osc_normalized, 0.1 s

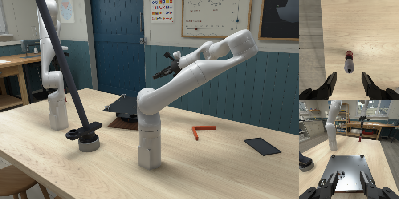R 435 -105 290, -30 85 -44, 94 34 1, 50. L 349 723 252, 1 1 -100, 0 -100 -1, 58. Camera -679 -907 599, 75 58 -31, 61 -79 -2

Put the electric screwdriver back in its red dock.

[0.000, 0.000, 0.000, 0.000, 0.000, 0.000, -0.16, 0.001, 0.002, 0.016, 0.000, 0.000, 0.000, -0.35]
